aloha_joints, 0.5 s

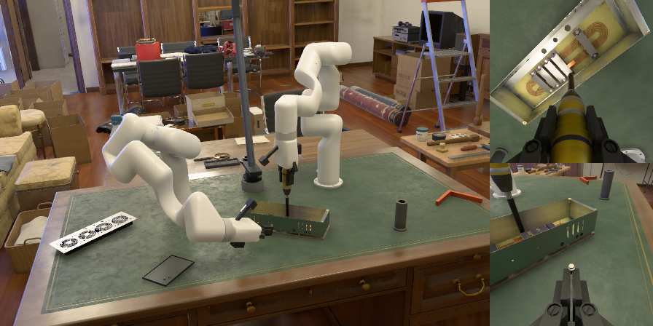R joints -46 61 57 114 28 51 -126, 508 -85 73, -26 91 -31, 96 28 0, 2. L joints 20 -10 24 134 5 55 -35, 351 43 187, 0 -1 -100, -97 -25 0, 32. Camera 1867 -446 856, -91 20 -36, 24 97 -5
[0.341, -0.171, 0.422, 2.334, 0.091, 0.963, -0.613, 0.36, -0.798, 1.057, 0.998, 1.984, 0.486, 0.893, -2.202, 0.02]

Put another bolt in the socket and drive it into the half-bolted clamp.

[0.344, -0.218, 0.411, 2.273, 0.104, 1.065, -0.624, 0.00, -0.798, 1.057, 0.998, 1.985, 0.486, 0.893, -2.203, 0.00]
